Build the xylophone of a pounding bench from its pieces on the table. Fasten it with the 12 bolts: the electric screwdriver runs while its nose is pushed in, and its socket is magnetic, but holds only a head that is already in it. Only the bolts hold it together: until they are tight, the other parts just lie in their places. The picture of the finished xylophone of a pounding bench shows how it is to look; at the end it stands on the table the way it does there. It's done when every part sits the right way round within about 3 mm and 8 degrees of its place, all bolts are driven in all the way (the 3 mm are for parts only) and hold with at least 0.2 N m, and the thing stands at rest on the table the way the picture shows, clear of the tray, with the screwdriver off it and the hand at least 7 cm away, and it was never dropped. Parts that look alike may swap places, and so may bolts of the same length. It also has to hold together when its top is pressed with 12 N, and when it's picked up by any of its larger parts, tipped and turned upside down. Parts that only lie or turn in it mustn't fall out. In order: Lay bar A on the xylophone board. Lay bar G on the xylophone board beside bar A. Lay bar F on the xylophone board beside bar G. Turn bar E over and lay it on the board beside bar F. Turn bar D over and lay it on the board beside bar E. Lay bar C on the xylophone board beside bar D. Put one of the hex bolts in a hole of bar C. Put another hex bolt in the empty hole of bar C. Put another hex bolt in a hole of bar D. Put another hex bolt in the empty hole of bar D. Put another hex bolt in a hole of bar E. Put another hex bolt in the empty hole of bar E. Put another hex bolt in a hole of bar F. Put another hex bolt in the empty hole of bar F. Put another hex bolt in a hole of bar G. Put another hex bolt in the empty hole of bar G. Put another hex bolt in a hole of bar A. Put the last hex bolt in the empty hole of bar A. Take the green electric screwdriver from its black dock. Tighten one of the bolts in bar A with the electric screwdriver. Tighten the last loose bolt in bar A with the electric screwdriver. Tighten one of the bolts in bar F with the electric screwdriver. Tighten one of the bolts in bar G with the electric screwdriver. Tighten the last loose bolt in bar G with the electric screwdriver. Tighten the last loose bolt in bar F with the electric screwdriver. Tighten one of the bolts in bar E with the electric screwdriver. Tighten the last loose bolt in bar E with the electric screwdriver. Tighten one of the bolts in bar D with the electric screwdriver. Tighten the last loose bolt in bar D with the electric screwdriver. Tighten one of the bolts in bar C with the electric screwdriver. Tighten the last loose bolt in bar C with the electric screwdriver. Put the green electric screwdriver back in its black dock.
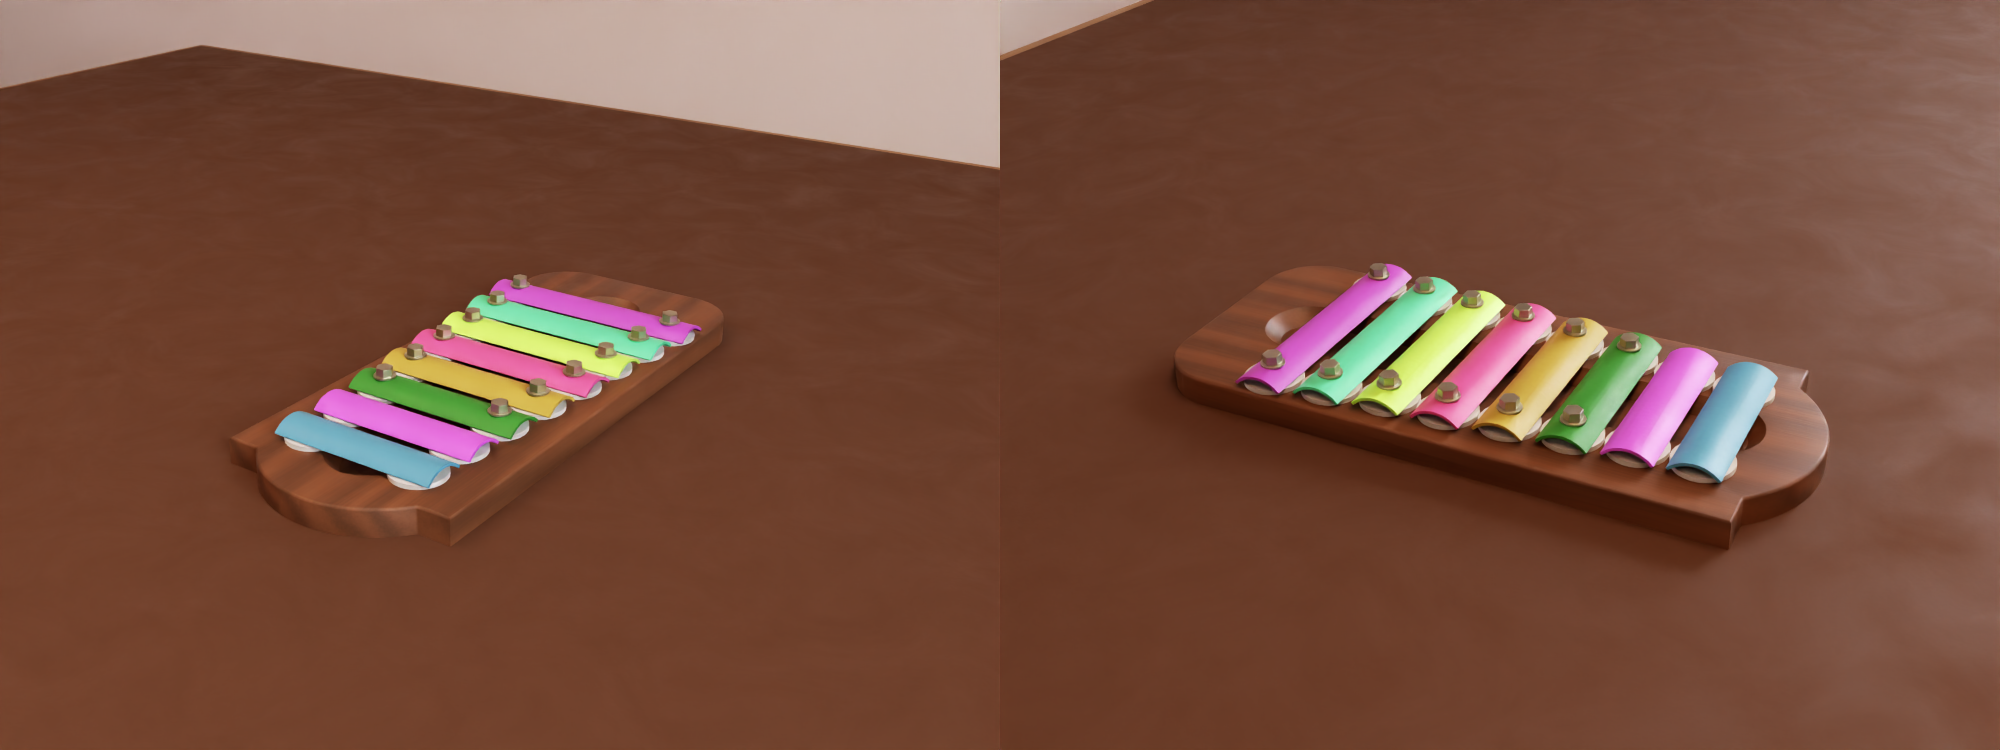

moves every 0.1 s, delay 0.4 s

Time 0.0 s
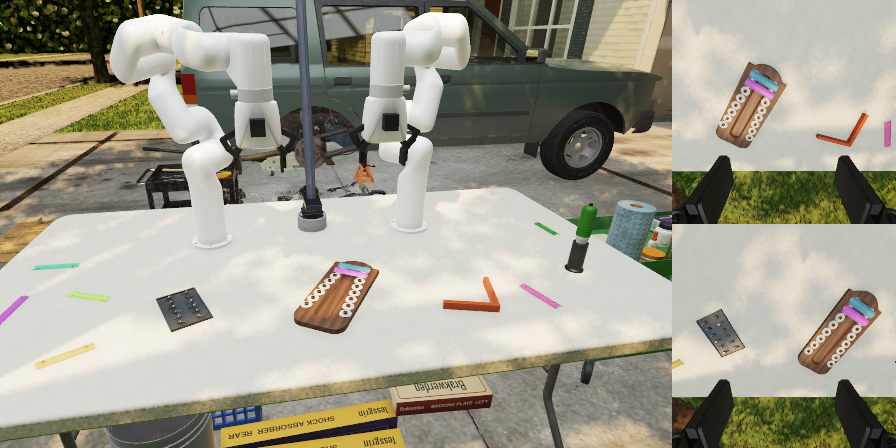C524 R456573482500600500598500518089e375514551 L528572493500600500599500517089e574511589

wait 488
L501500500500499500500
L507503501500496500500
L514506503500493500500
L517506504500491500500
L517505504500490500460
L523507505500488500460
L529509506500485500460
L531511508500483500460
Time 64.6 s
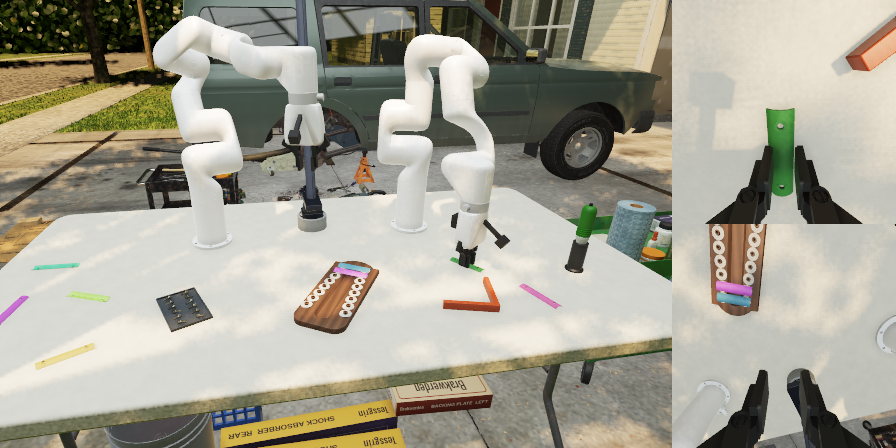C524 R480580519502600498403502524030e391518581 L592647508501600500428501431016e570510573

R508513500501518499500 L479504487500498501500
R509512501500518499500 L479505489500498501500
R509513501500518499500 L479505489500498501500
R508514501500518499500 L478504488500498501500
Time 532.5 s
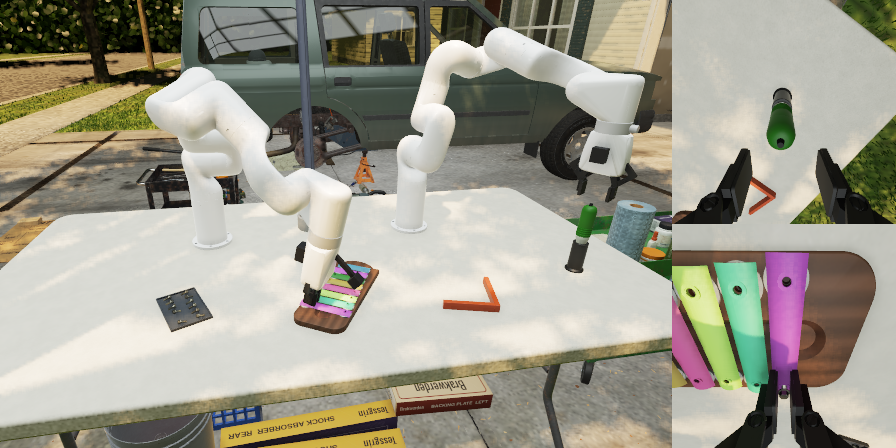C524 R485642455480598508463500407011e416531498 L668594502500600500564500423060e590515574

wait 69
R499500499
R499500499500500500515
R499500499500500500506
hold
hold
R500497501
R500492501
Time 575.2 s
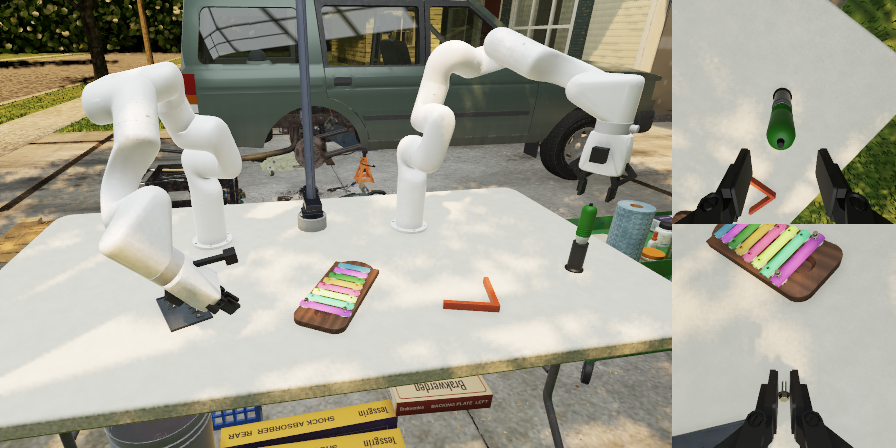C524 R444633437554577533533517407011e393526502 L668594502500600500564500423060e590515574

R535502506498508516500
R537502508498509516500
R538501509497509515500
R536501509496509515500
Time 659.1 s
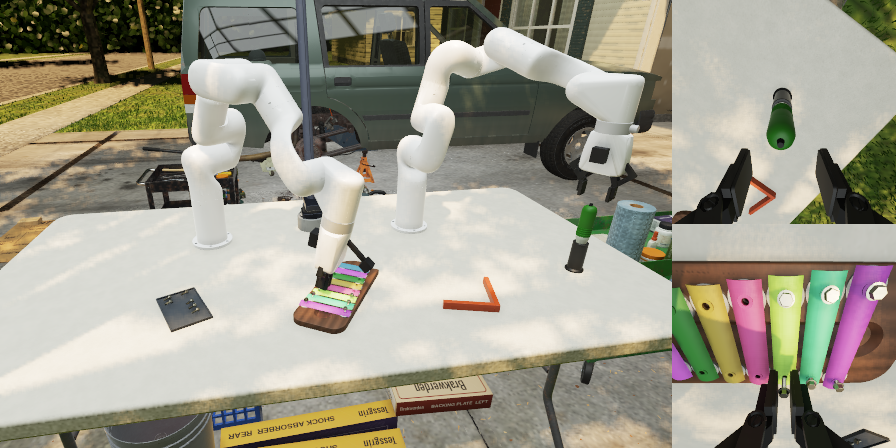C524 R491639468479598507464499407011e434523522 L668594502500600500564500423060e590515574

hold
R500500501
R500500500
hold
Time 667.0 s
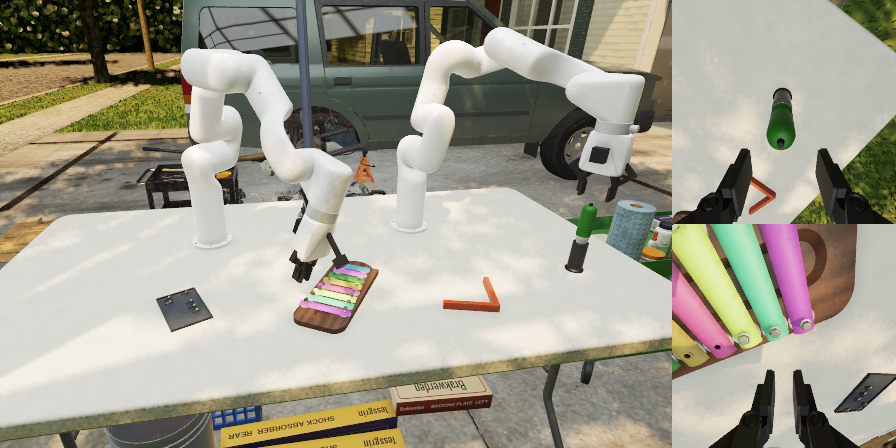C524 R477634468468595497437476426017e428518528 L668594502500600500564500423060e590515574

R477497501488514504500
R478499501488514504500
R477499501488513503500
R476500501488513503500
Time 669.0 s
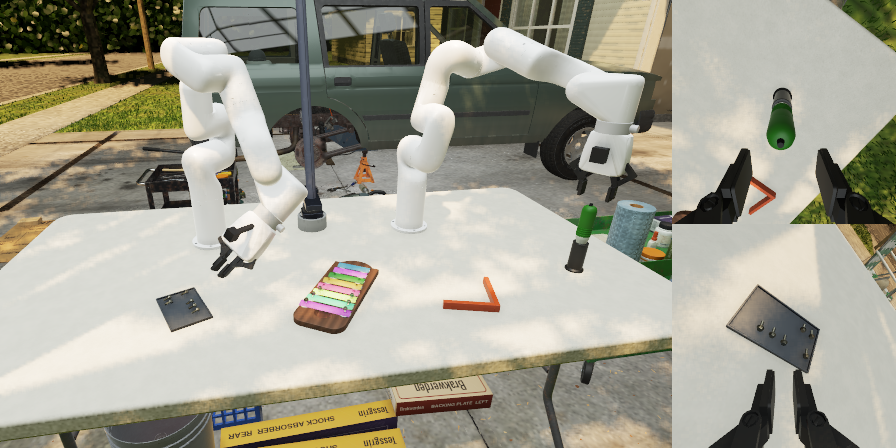C524 R426632472433564463428453551017e414511538 L668594502500600500564500423060e590515574

R478505501484508499500
R479511501484507498500
R482515501486505499500
R490516501492503500500
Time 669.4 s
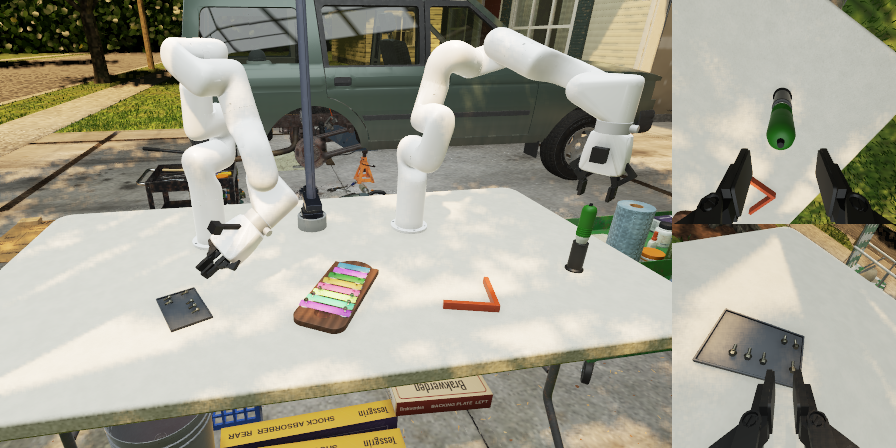C524 R416633473428555458436469570017e414512537 L668594502500600500564500423060e590515574

R497513500
hold
hold
R500500500
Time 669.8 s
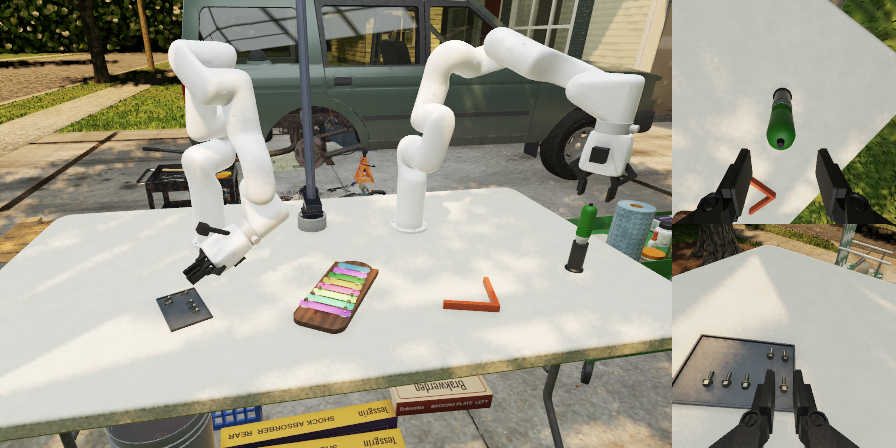C524 R408638473424546454442486581017e420513534 L668594502500600500564500423060e590515574

hold
R500500500
hold
hold
hold
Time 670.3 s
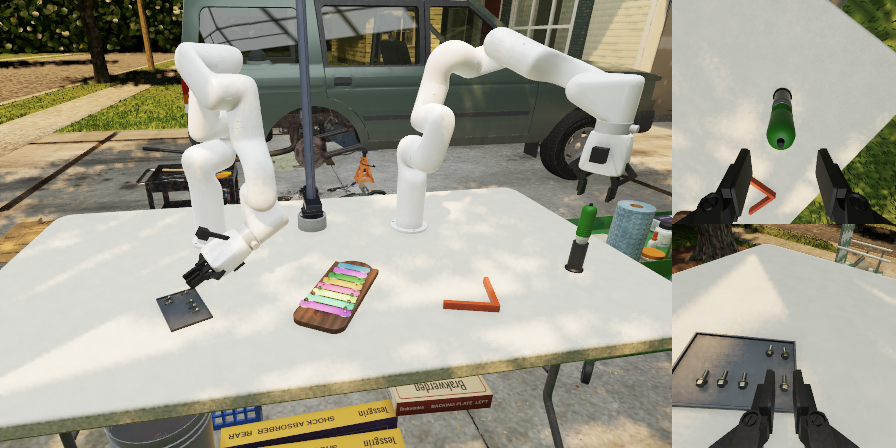C524 R407641473424546454443487581017e424515532 L668594502500600500564500423060e590515574

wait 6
R500501500
R498504500
R496507499499500500500e509504499
R494508499
R495508498
R495506497
R497503497
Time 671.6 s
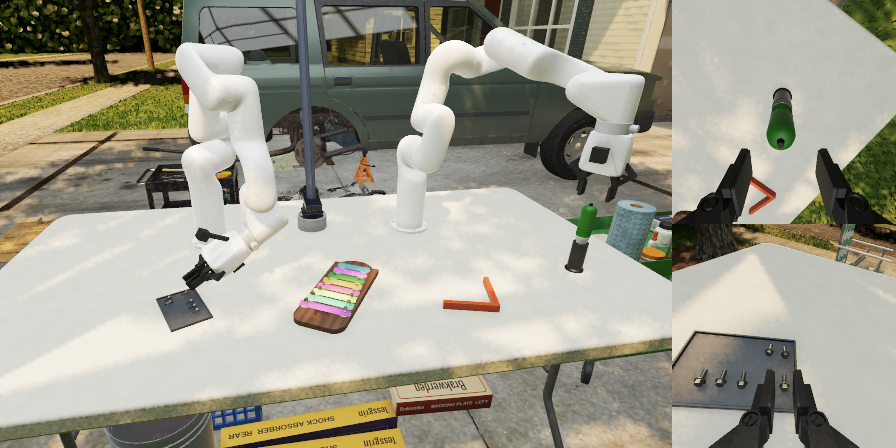C524 R407642473424546454443487581017e425516532 L668594502500600500564500423060e590515574

hold
R499500500
R500500500500500500483
hold
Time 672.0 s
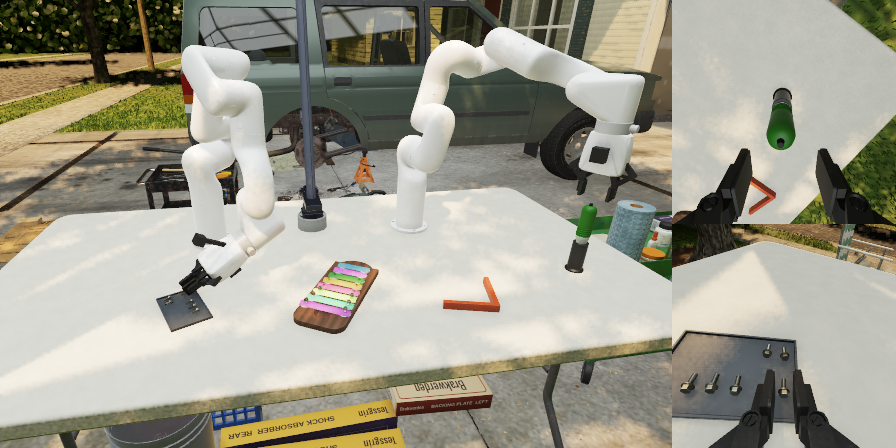C524 R405645472424545453443488581017e429518530 L668594502500600500564500423060e590515574

R500500500
hold
hold
hold
hold
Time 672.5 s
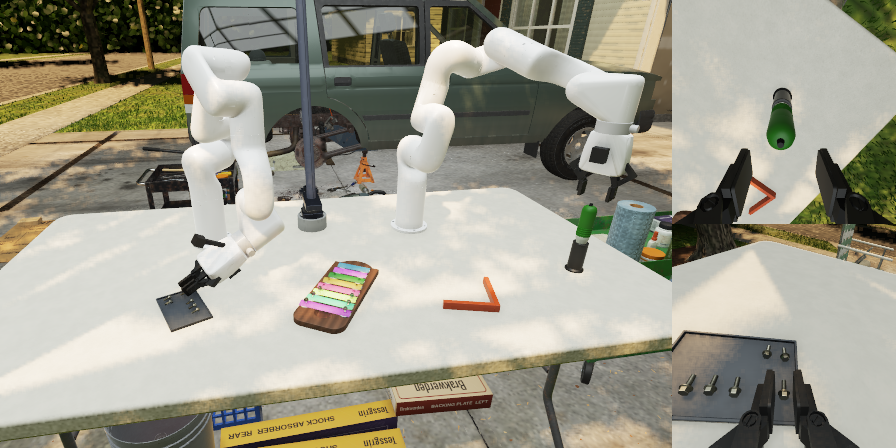C524 R404645472424545453443488581016e429518530 L668594502500600500564500423060e590515574

hold
hold
hold
hold
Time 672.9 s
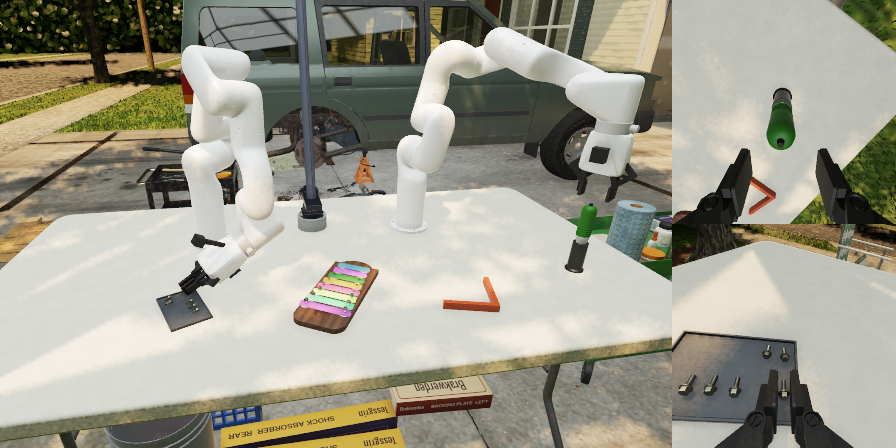C524 R404645472424545453443488581011e429518530 L668594502500600500564500423060e590515574

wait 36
R500498500
R500493501
R502486501502500500500
R509480500506498500500
R517479498509496501500
R524485498513494502500
R528492498516493502500
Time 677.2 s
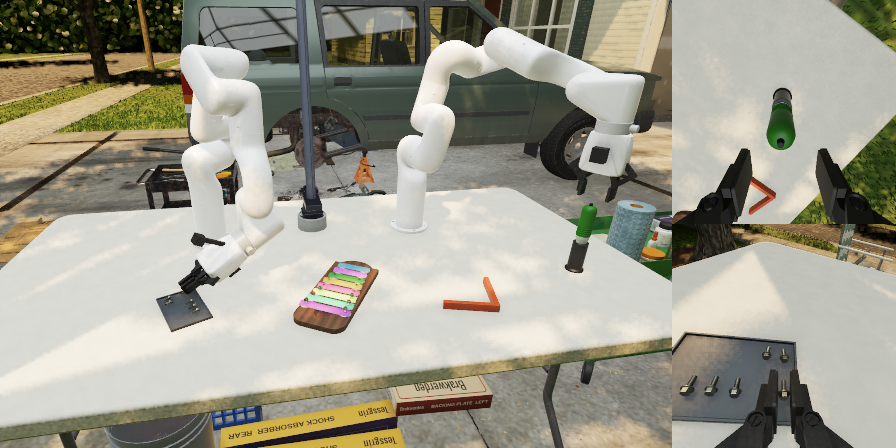C524 R404643472424545453443488581011e427517531 L668594502500600500564500423060e590515574

R530496499517493501500
R530498499516492501500
R529499498516491501500
R529499497516491501500
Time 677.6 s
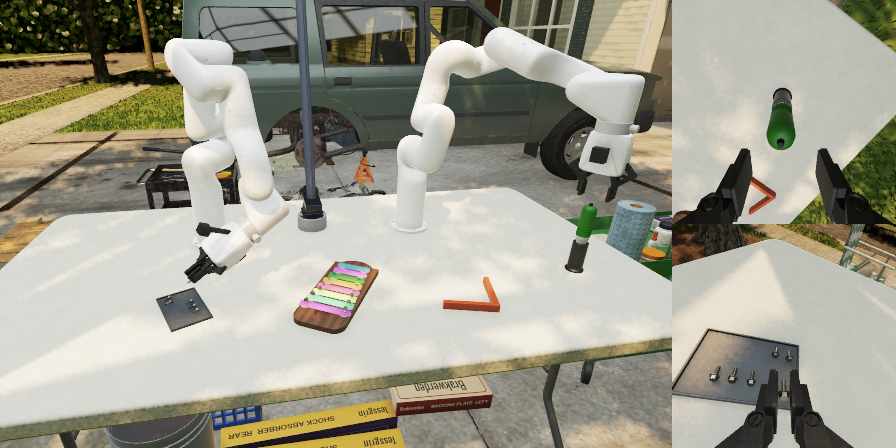C524 R411636472426551455438476575011e417512536 L668594502500600500564500423060e590515574

R529498497516491500500
R529498498516491500500
R530497498515490500500
R531497499515490500500
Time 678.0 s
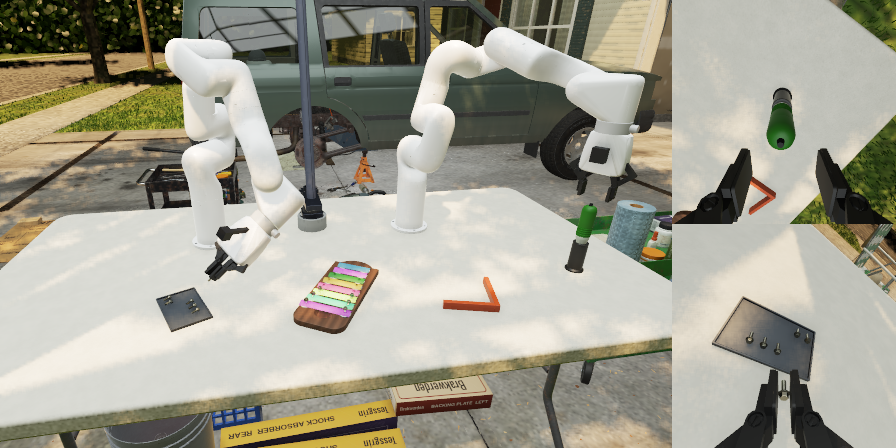C524 R424634471431560460430458558011e417512536 L668594502500600500564500423060e590515574

R531498500516489499500
R529500501515489499500
R530500499515489499500
R529501499514489499500
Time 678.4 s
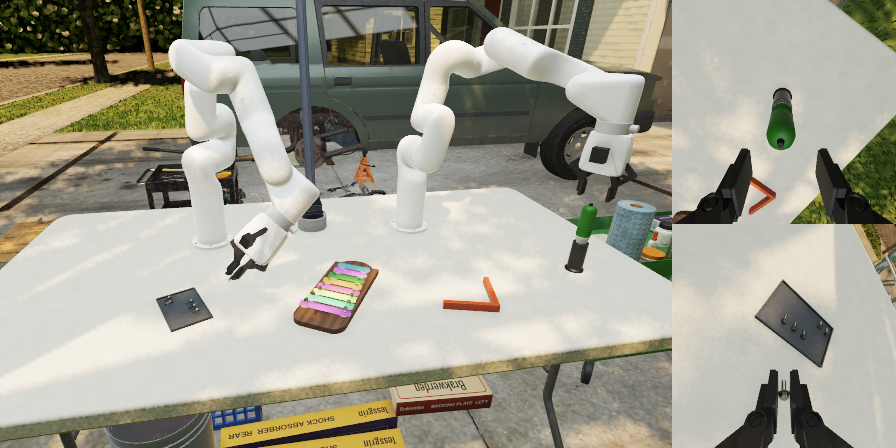C524 R437633470436569466424446536011e419513536 L668594502500600500564500423060e590515574

R527500497514488498500
R528500498514488498500
R529499498513488498500
R530499500513487497500
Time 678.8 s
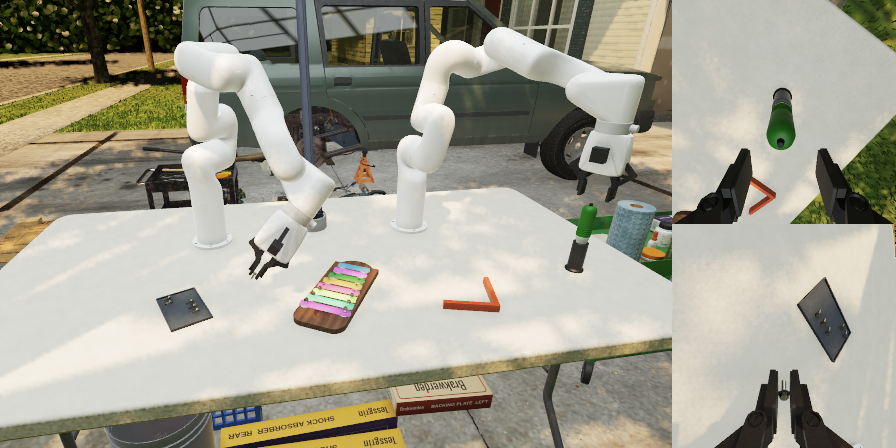C524 R451633470442577473419442509011e423515534 L668594502500600500564500423060e590515574

R530500499513487497500
R529501498513487497500
R529501499513486497500
R529501498512486496500
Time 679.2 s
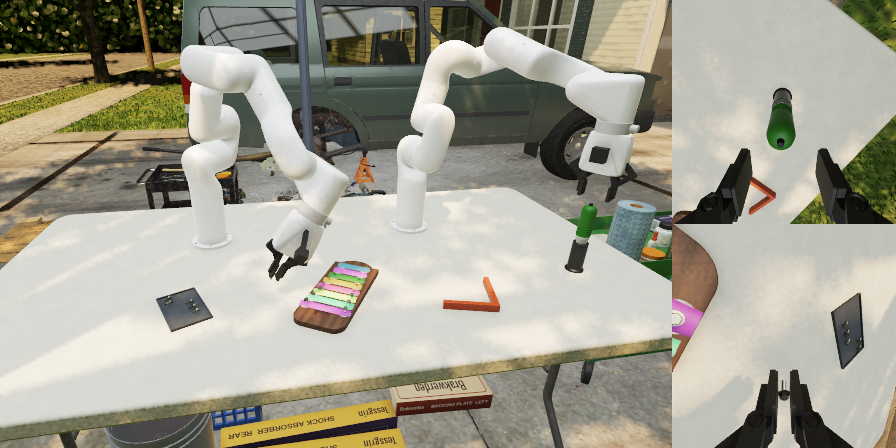C524 R464633469448583480419445482011e427517532 L668594502500600500564500423060e590515574

R529501498512487496500e512508494
R531501499511487496500
R532501499511486495500
R530502499511486495500
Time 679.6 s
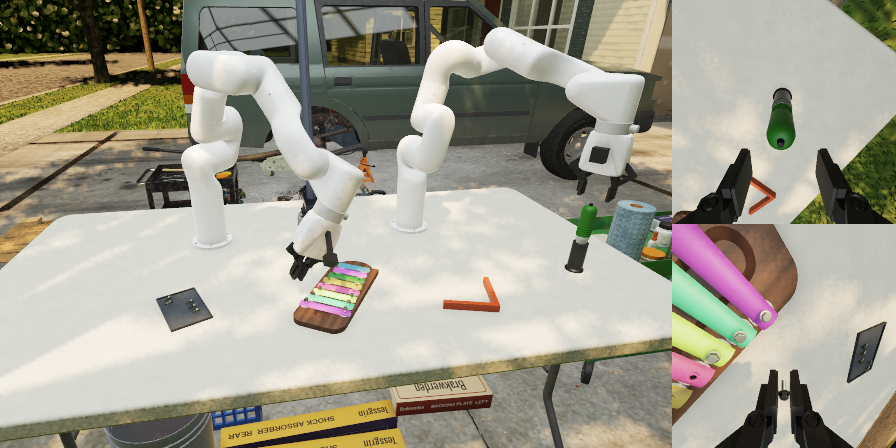C524 R477633468456589487423455455011e431519528 L668594502500600500564500423060e590515574

R530502498510486494500
R529502499510486494500
R528503499510486494500
R529503499510485494500
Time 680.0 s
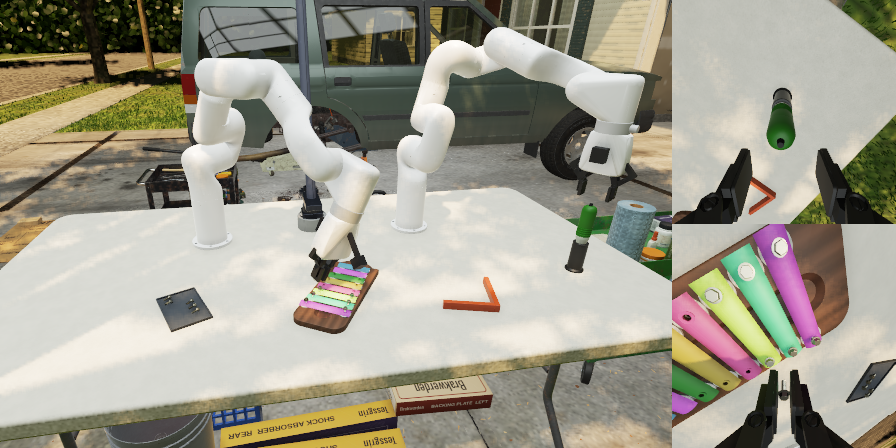C524 R491634468463593494433469433011e437524525 L668594502500600500564500423060e590515574

R528504499508486494500
R523506498507489495500
R515508499505493496500
R506508500502497498500
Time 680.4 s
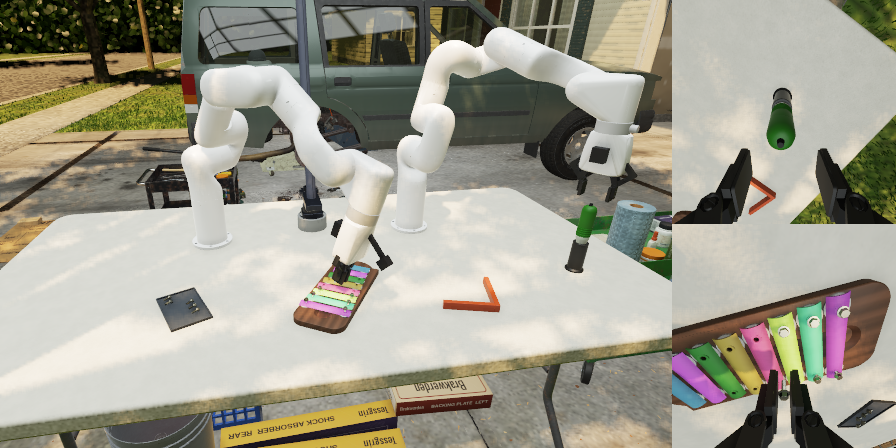C524 R504635467472596502448487416011e441529519 L668594502500600500564500423060e590515574

hold
R500501500
hold
hold
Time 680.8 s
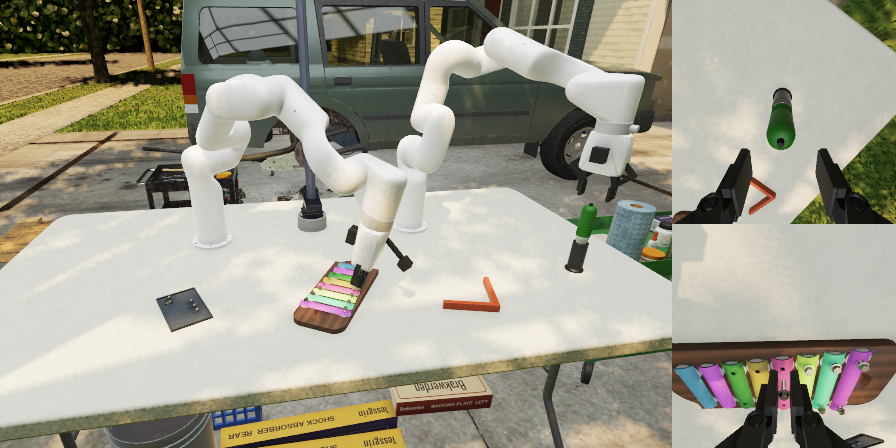C524 R513637466478597508462499407011e444534514 L668594502500600500564500423060e590515574

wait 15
R500502500500499499500
R500504500
R499504500500500499500
R499503500
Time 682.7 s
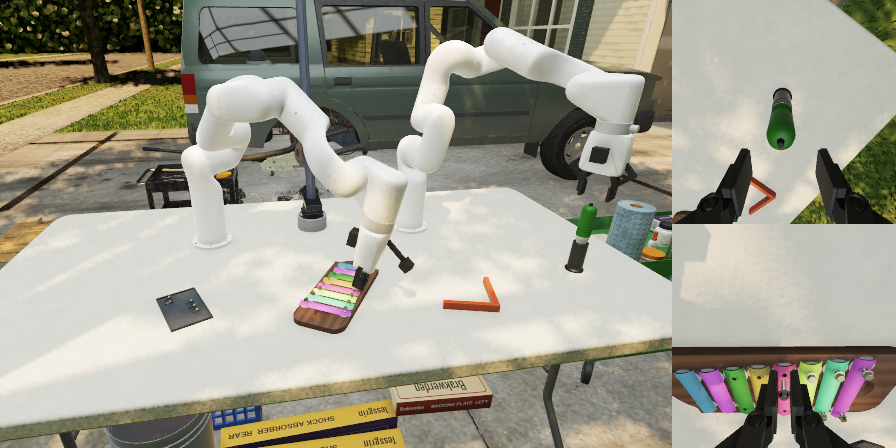C524 R514638466479597508463499407011e444535514 L668594502500600500564500423060e590515574

R500502500
R501501500
R502501500
R502500500
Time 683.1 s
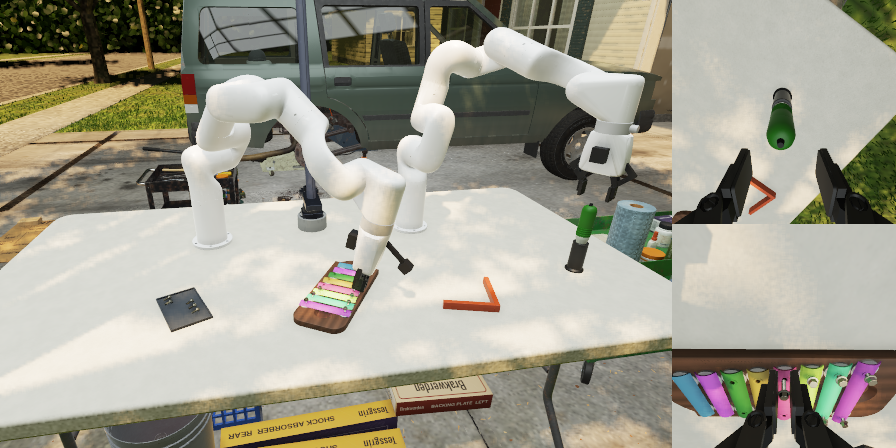C524 R514640466480598508464500407011e444535514 L668594502500600500564500423060e590515574

hold
R500500501
R499500500
R498500499
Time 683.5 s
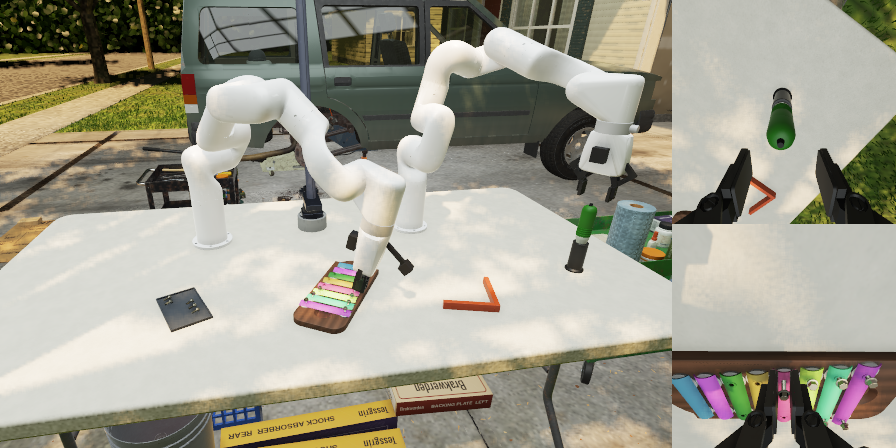C524 R514640466480598508464500407011e444535514 L668594502500600500564500423060e590515574

R499500499
hold
R501500501
R501501501
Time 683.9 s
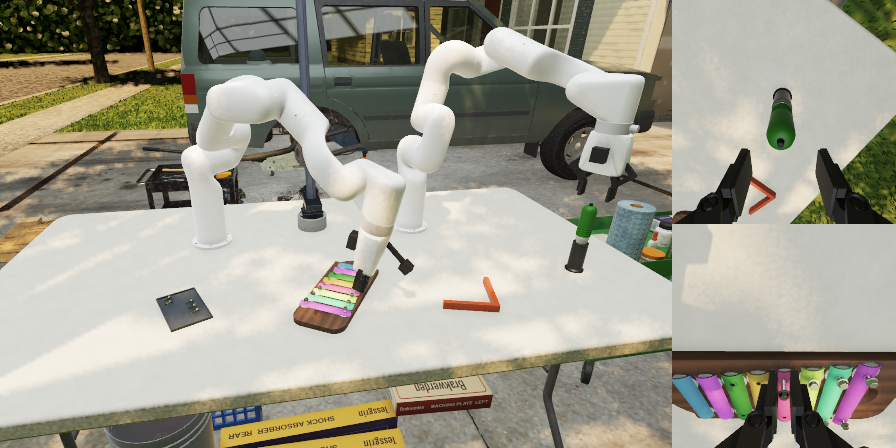C524 R514640466480598508464500407011e444535514 L668594502500600500564500423060e590515574

hold
R500502501
R499503501
R499503500
R499503499
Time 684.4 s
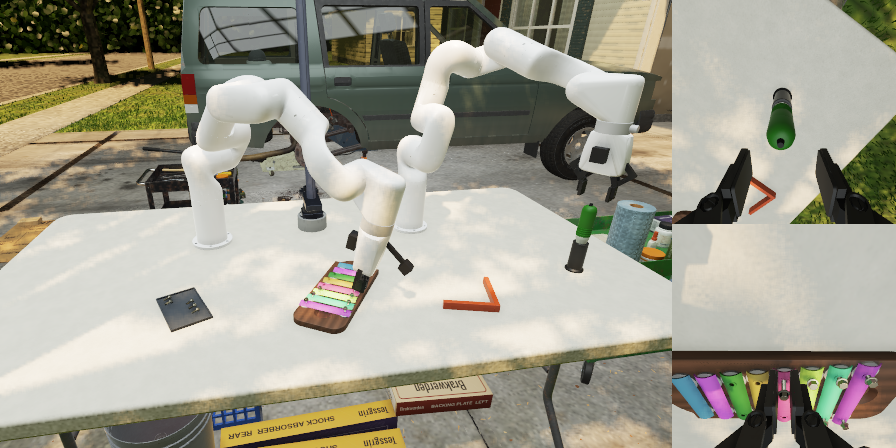C524 R514640466480598508464500407011e444535514 L668594502500600500564500423060e590515574

R499503499
hold
R500500500
hold
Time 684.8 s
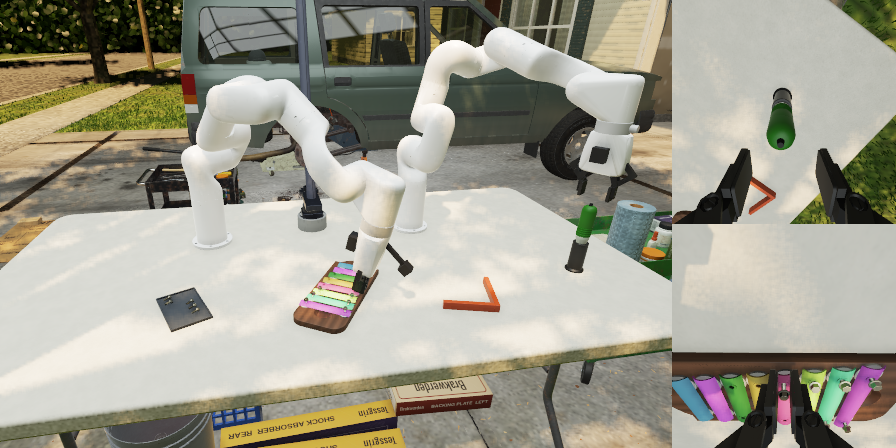C524 R514641467480598508464500407011e445535514 L668594502500600500564500423060e590515574

hold
hold
R500500500
hold
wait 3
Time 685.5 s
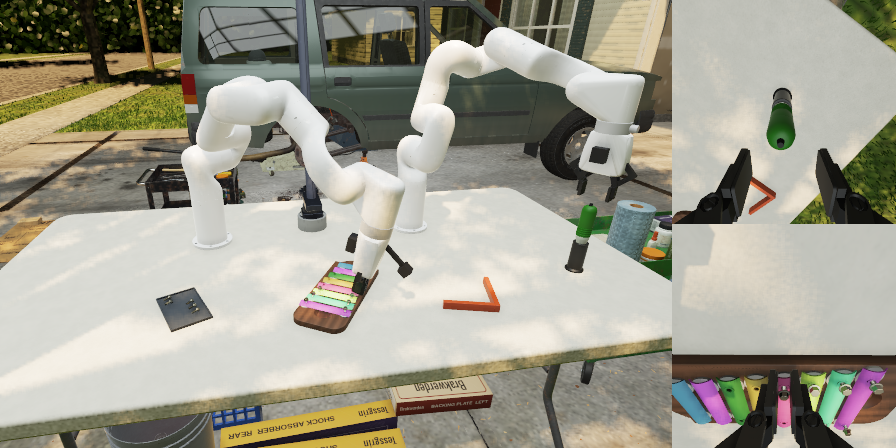C524 R514642466480598508464500407011e445535514 L668594502500600500564500423060e590515574

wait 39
R500500499500500500514
R500500499500500500506
hold
hold
R500498500
R500492501
R499486501498501500500
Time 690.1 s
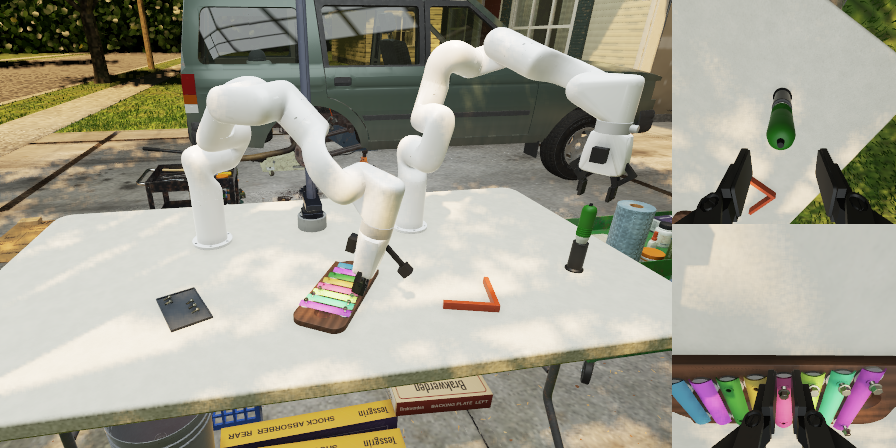C524 R514642466480598508464500407018e445535514 L668594502500600500564500423060e590515574

R493484500496504502500
R486489500494507505497
R481492498491510506500
R479494500489511507500
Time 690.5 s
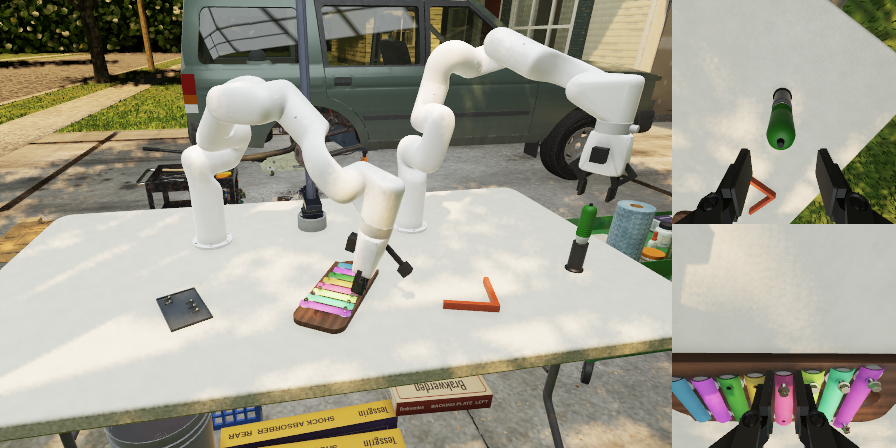C524 R514641466480598508464500407017e444535514 L668594502500600500564500423060e590515574

R478497499488512507500
R478497500487512507500
R477497500487511506500
R476497500487511505500
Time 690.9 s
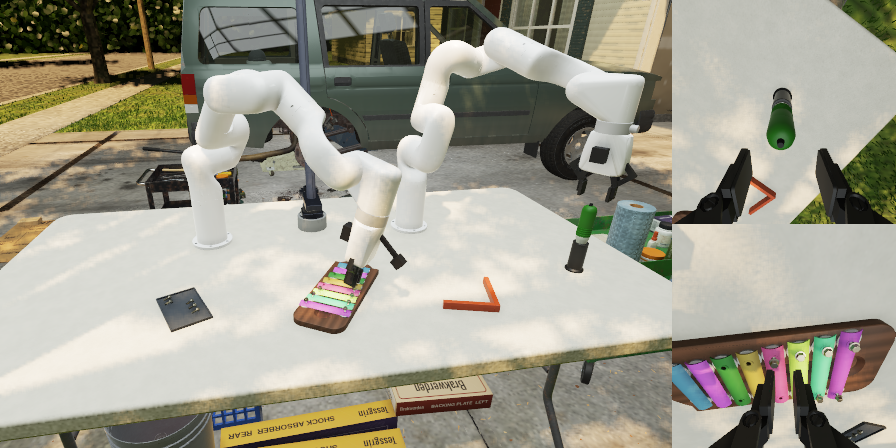C524 R508635466475597501454489412017e442530518 L668594502500600500564500423060e590515574

R475498499487511505500
R477497500486511505500
R477496499486511504500
R476497498486511503500
